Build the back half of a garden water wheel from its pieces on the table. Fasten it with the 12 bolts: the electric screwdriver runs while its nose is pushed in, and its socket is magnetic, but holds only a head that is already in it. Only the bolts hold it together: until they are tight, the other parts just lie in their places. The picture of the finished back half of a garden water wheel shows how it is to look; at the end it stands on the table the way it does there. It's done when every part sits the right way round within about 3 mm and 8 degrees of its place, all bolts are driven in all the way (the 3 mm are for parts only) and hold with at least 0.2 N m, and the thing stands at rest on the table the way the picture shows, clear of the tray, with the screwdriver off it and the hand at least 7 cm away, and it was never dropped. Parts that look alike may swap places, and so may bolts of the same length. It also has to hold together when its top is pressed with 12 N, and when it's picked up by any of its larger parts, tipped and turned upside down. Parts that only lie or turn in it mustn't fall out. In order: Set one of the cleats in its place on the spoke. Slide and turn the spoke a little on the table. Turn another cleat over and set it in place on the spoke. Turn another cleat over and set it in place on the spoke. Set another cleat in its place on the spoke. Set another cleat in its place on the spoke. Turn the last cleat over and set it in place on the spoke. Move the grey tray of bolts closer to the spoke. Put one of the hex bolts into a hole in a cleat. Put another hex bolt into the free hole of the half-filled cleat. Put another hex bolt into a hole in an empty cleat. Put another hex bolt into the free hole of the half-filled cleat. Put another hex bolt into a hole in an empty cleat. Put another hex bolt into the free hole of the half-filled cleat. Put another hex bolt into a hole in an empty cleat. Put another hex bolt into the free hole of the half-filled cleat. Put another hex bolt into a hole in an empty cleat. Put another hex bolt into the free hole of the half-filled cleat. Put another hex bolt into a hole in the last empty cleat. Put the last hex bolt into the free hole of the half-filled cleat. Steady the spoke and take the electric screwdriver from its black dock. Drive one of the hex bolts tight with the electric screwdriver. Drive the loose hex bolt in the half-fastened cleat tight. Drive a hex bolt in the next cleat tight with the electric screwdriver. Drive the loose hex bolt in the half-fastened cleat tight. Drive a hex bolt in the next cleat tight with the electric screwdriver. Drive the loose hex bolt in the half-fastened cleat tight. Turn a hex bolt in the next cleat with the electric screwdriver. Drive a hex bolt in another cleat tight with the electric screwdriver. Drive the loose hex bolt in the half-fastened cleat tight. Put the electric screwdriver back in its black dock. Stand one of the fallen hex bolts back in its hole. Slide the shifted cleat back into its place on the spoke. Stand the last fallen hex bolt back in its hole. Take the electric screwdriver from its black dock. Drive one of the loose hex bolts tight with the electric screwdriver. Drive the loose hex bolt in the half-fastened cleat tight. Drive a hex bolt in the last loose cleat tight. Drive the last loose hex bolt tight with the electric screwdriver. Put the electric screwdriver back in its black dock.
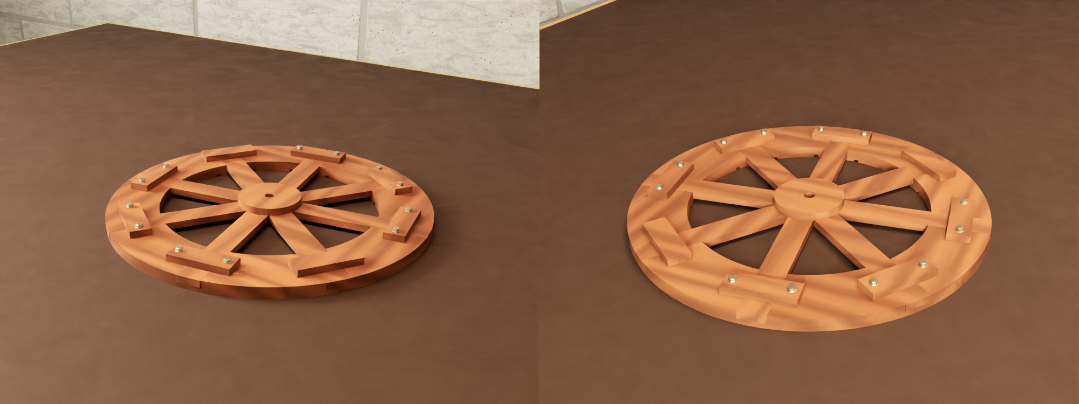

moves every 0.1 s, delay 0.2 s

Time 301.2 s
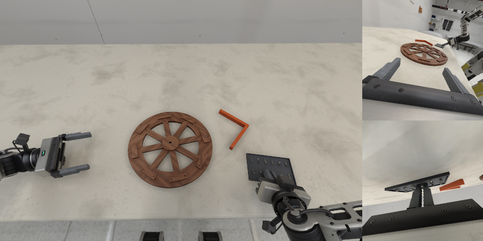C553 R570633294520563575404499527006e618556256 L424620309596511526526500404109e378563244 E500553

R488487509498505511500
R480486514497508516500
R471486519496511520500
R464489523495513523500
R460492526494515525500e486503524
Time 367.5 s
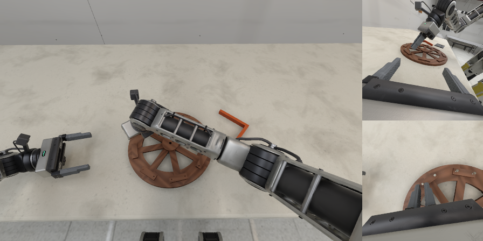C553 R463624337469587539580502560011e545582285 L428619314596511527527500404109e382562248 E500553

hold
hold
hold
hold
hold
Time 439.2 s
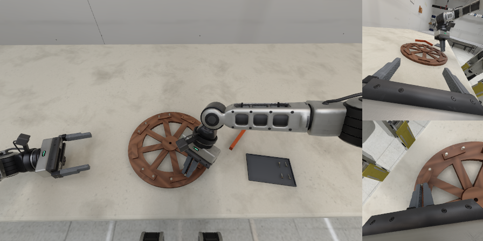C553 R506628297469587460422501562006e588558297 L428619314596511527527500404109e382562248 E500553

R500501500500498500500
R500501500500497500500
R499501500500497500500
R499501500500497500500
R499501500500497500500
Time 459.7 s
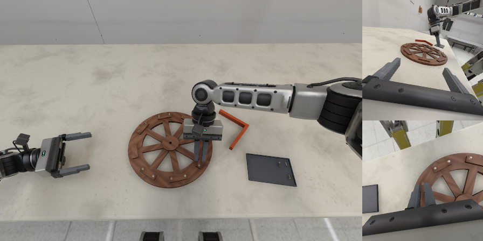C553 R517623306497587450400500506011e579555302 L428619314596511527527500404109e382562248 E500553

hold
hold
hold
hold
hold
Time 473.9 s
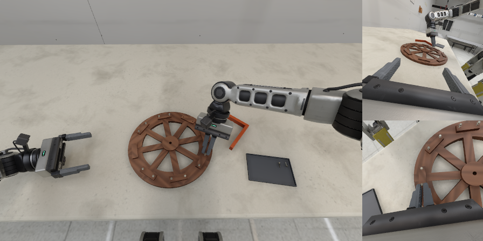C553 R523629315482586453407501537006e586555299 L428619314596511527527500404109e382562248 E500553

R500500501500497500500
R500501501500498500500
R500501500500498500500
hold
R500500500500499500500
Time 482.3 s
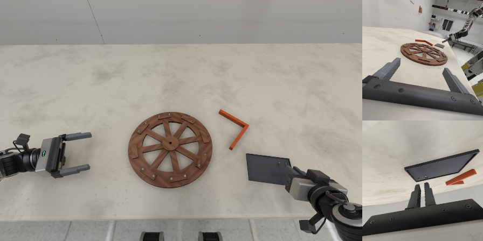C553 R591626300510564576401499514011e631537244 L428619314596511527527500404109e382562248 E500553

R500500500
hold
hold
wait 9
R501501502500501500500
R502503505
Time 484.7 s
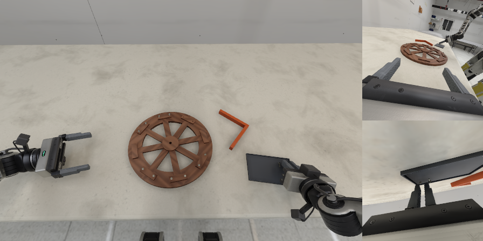C553 R592631307513563577401500517011e629542249 L428619314596511527527500404109e382562248 E500553

R498500500500503500500
R501499500500507500500
R502498500500509500500e497504509
R501498499500508500500
R501498499500505500500
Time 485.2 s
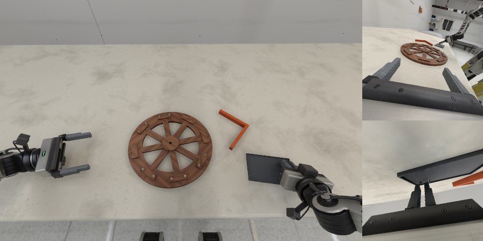C553 R591631307521563575404500527011e628544252 L428619314596511527527500404109e382562248 E500553

hold
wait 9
R499500501500499500500
R499501501500498500500
R501503501500497500500
R501504500500496500500
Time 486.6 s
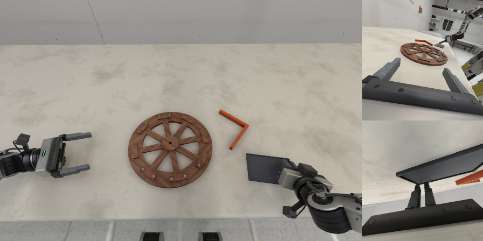C553 R591631307522563575404500529011e628544253 L428619314596511527527500404109e382562248 E500553

R500504499
R500503500500499500500
hold
R500501500
hold
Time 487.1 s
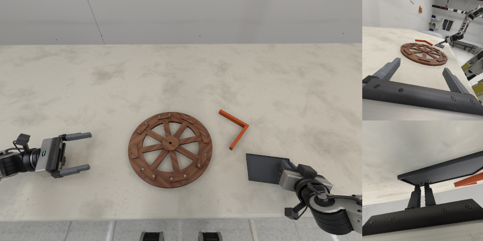C553 R592632307519563576403500525011e628544253 L428619314596511527527500404109e382562248 E500553

R500500500500500500489
hold
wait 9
R500498500
R499495501500501502500
R495492503499503506500
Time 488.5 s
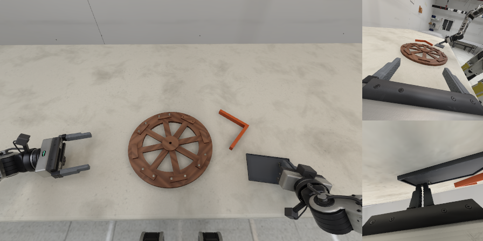C553 R592632307519563576403500525006e628544252 L428619314596511527527500404109e382562248 E500553

R490489505498505510500
R484487509497507514500
R477487513496510519500
R469489518495513523500
R463492521494514524500
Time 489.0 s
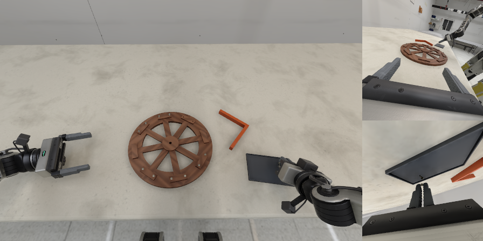C553 R585626311513570571409480536006e629541252 L428619314596511527527500404109e382562248 E500553

R461493521493515525500
R461493521492516525500
R461494522491517524500e488506528
R461496523490517523500
R462496523490517522500
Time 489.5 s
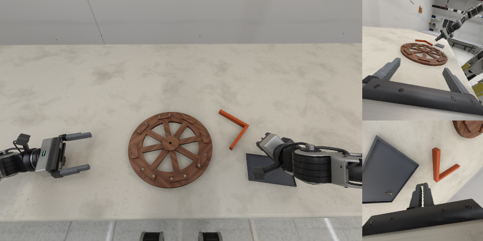C553 R563622323497581559442451565006e624545264 L428619314596511527527500404109e382562248 E500553

R463498521489518522500
R462499522488518521500
R460501523487518521500
R461502523487519520500
R462503522486519519500e475509523
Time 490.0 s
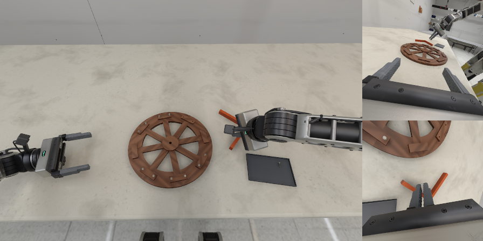C553 R542621336479587544490453588006e614550279 L428619314596511527527500404109e382562248 E500553

R462504521485518518500
R463505521485518517500
R467508517485517516500
R473508515486515513500
R480508511489511510500
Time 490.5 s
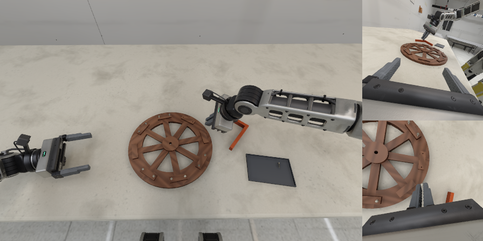C553 R523624346464588530530481593006e599557290 L428620314596511527527500404109e382562248 E500553

R486507507492508507500
R493506503496505504500
R498504501
R500502500500501500500
hold
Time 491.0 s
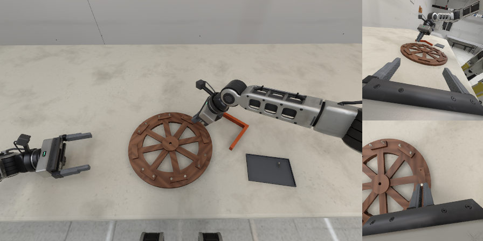C553 R514628350455586523547501588006e592561292 L428620314596511527527500404109e382562248 E500553

hold
hold
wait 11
R500501500
hold
R500502499499499500500
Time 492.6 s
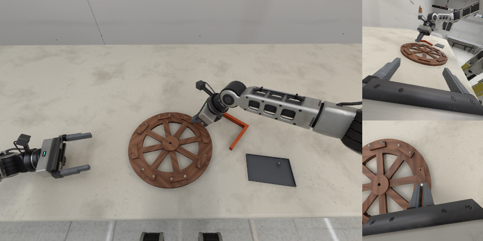C553 R515628351456587523548501588006e592561293 L428620314596511527527500404109e382562248 E500553

R501502499499498500500
R501501500500498500500
R501501500500497500500
R500501500500497500500
R500500500500497500500
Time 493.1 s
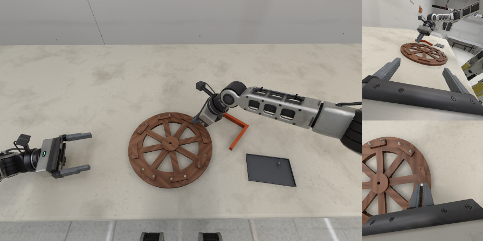C553 R515629350455587521544502590006e592561293 L428620314596511527527500404109e382562248 E500553

R500500500500497500500
R501500500500497500500
R501500500500497500500
R501500500500497500500
R500500500500497500500
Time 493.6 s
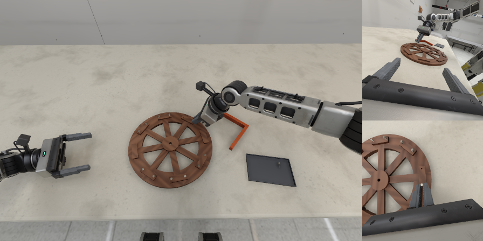C553 R515629350453587518539502592006e591561293 L428620314596511527527500404109e382562248 E500553

R499500500500497500500
R499500500500497500500
R500500499500497500500
R500501499500497500500
R500501500500498500500
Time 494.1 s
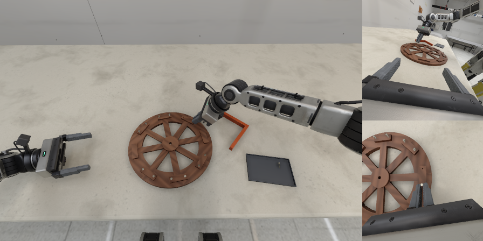C553 R515629350452587515533501594006e591561293 L428620314596511527527500404109e382562248 E500553

R500502500
R500502500500499500500
hold
hold
hold
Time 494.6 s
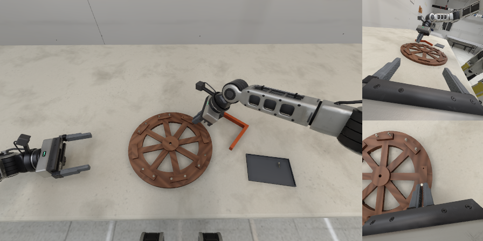C553 R515629350452586515531501595006e591561293 L428620314596511527527500404109e382562249 E500553

hold
hold
R500501500
R500499500
R500498500
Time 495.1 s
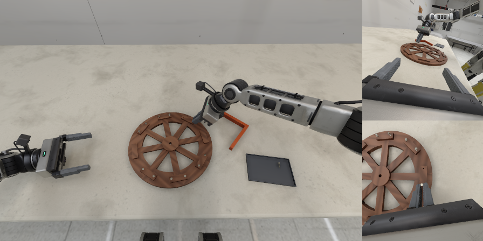C553 R515629350452586515531501595006e591561293 L428620314596511527527500404109e382562249 E500553

R500497500
R500497499
hold
hold
hold
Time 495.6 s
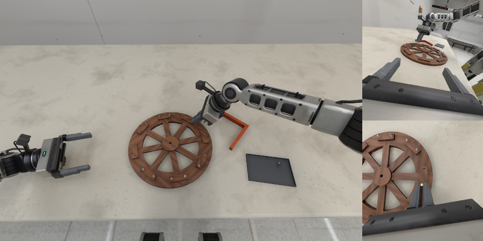C553 R515628350452587515531501595006e591561293 L428620314596511527527500404109e382562248 E500553

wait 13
R501500501
R500501502
R499502502
R499502501500501500500
R500502500500502500500
R500501499500502500500
R500501499500503500500
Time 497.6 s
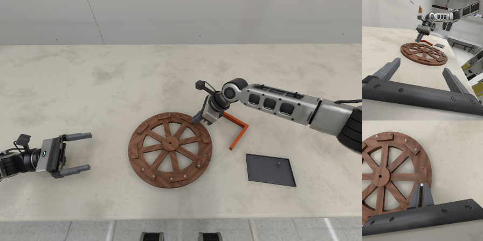C553 R515629350452587515532501595006e591561293 L428620314596511527527500404109e382562248 E500553

R500501500500503500500
R500501500500503500500
R500500500500504500500
R499500500500504500500
R500500500500503500500e501497502
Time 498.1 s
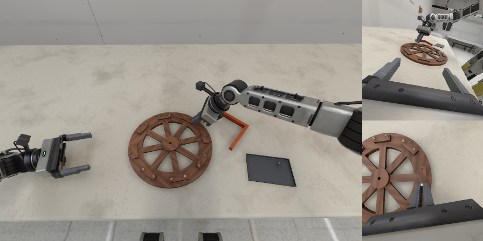C553 R515629350453587518537501593006e591562293 L428620314596511527527500404109e382562248 E500553

R500501500500503500500
R500501500500503500500
R500500499500503500500
R500500500500503500500
R500501500500503500500
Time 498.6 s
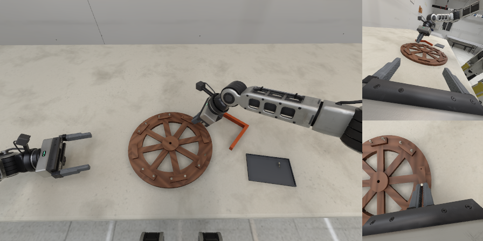C553 R515629350454586521543501590006e592561293 L428619314596511527527500404109e382562248 E500553

R500501500500502500500
R500501500500502500500
hold
hold
hold
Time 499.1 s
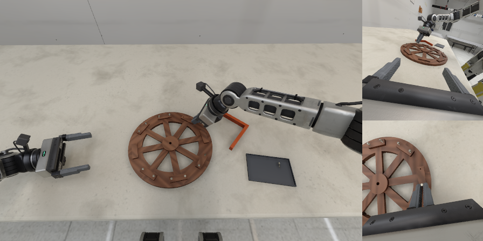C553 R515630350455586523548501588006e592561293 L428620314596511527527500404109e382562248 E500553

hold
hold
hold
R501501500
R501502500
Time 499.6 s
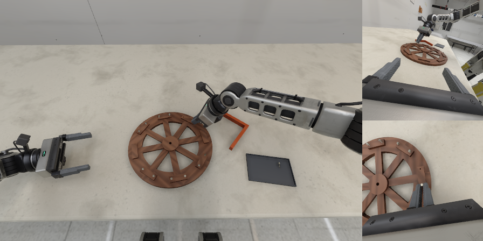C553 R515630350455586523547501588006e592561293 L428620314596511527527500404109e382562248 E500553

R501503500
R501503500500500500514
R501502500500500500505
hold
hold
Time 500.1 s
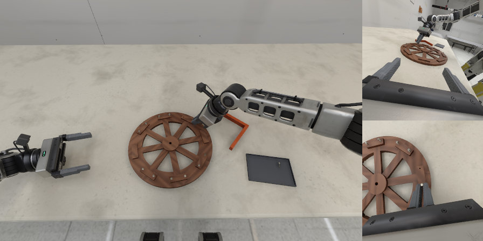C553 R515631350455586523547501588015e592562292 L428620314596511527527500404109e382562248 E500553

R500499500
R500497500
R500495500
R501494499
R501492499
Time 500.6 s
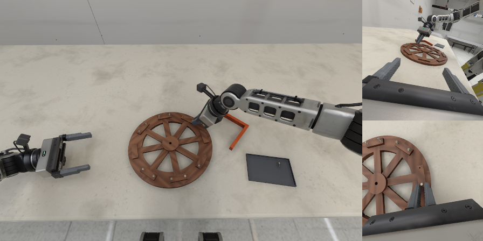C553 R515630350455586523547501588011e592561292 L428620314596511527527500404109e382562248 E500553

R501489499
R501489500
R501492500
R500495500
hold
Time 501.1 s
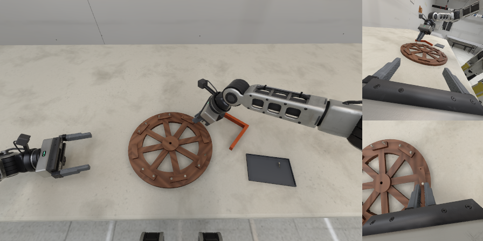C553 R516625350455586523547501588011e594559292 L428620314596511527527500404109e382562248 E500553

hold
hold
hold
hold
hold
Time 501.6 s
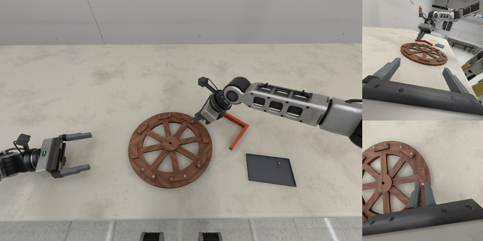C553 R516624350455586523547501588011e594559292 L428620314596511527527500404109e382562248 E500553

hold
hold
hold
hold
hold
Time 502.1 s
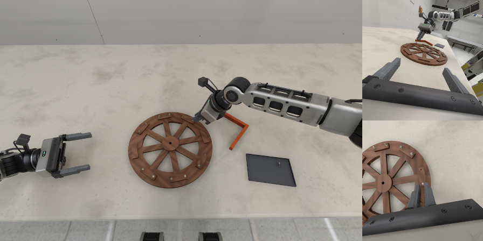C553 R516624350455586523547501588011e594559292 L428620314596511527527500404109e382562248 E500553

hold
hold
R501498500
R503496499498500499500
R508492496495502497500
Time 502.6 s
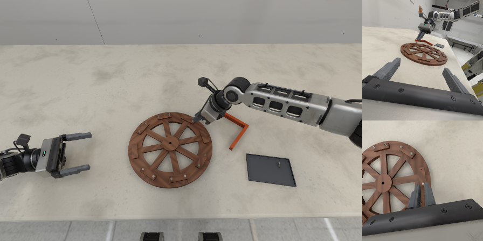C553 R516624350455586523547501588011e594559292 L428620314596511527527500404109e382562248 E500553

R514490492492504496500
R523487487487506493500
R531486483483508490500
R537486480480510489500
R542487478477512487500
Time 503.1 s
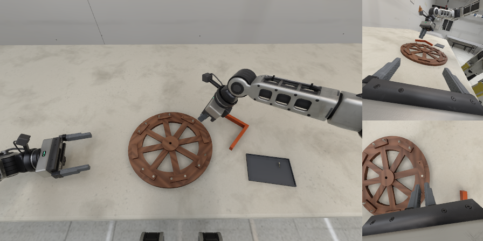C553 R524619345464593511554511583011e598553293 L428620314596511527527500404109e382562248 E500553

R545488477477513486500e507483502
R545490476477514486500
R546493475477514486500
R546497473478515486500
R546501473478517485500
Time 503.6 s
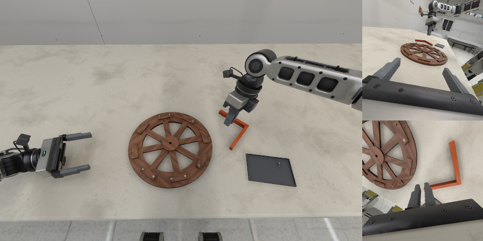C553 R547612333486596477576525560011e603546292 L428619314596511527527500404109e382562248 E500553

R546505473478518485500
R543510476478518486500
R540513479479519486500
R535517483480519486500
R531520487482518488500e487512506
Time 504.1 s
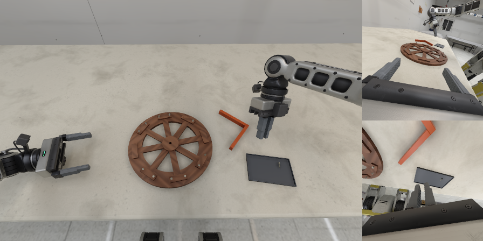C553 R572615319496581442596519521011e605548290 L428619314596511527527500404109e382562248 E500553

R524519492486514490500
R518517496490510492500
R510513498494506495500
R505509499498503498500
R502505499500501499500
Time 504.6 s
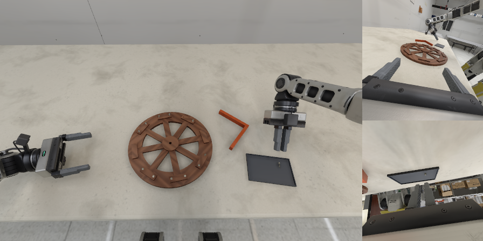C553 R585624313491563423599502490011e596555293 L428619314596511527527500404109e382562248 E500553

hold
hold
R501500501
hold
hold
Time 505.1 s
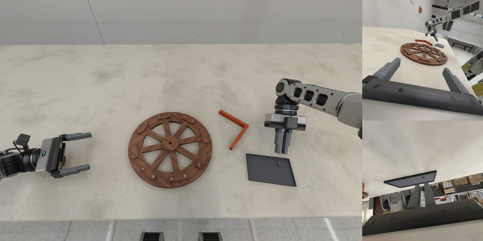C553 R586626313491563423599501488011e596556293 L428619314596511527527500404109e382562248 E500553

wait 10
R500502498
R500504496500501500500
R500507492
R500508489500501500500
R501509489500501500500
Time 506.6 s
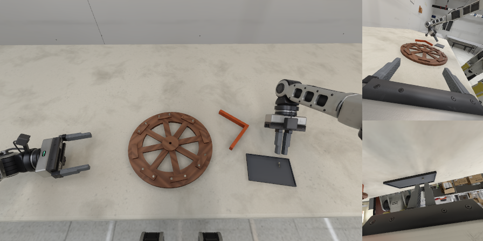C553 R586627312490563423599501488011e597556292 L428619314596511527527500404109e382562248 E500553

R501509490500501500500
R501507492
R500506495
R500504496
R500503497
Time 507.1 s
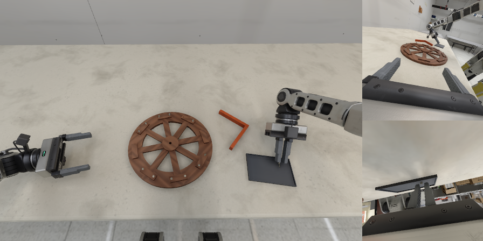C553 R587632307489563423599500486011e600558289 L428619314596511527527500404109e382562248 E500553

hold
R500501500500500500489
hold
hold
hold
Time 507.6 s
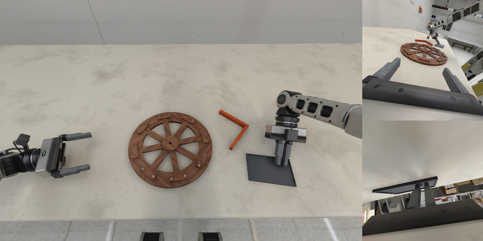C553 R587633306489563423599500486006e600558289 L428619314596511527527500404109e382562248 E500553

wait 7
R499499500
R499497500
R497493502502499502500
R493490505505498505500
R486488508508497508500
R479487512510495510500
